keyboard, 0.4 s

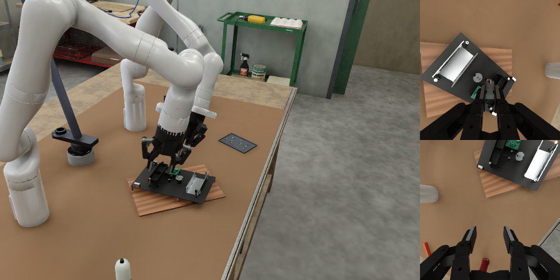R -104 582 828, -23 97 11, 97 22 11, 49. L -59 670 1055, -29 88 -38, -85 -42 -32, 14. Camera 829, 3 51 86, 100 -6 0

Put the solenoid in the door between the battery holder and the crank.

R> a14 r2 s22 k3 q11 l9 L> a15 f13 s2 i12 q16 l1 x14
